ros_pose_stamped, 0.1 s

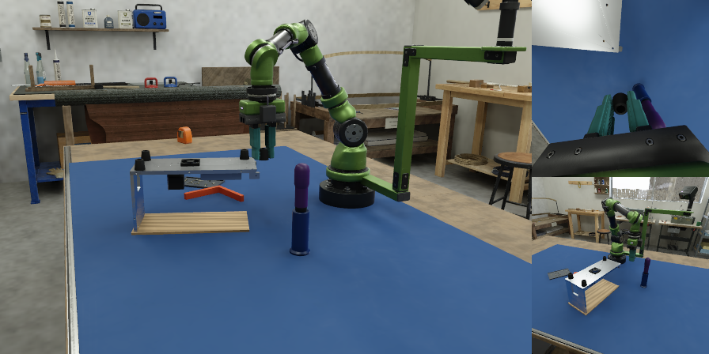R 362 207 222, -2 1 -100, -100 2 2, 24. Camera 768 1223 473, -36 -89 -27, -93 38 1
pose: {position: {x: 0.3618, y: 0.2070, z: 0.2215}, orientation: {x: 0.699, y: -0.715, z: -0.010, w: 0.005}}
gripper: {position: 0.0243}

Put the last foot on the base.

pose: {position: {x: 0.3652, y: 0.1592, z: 0.2155}, orientation: {x: 0.654, y: -0.757, z: -0.014, w: 0.006}}
gripper: {position: 0.0184}
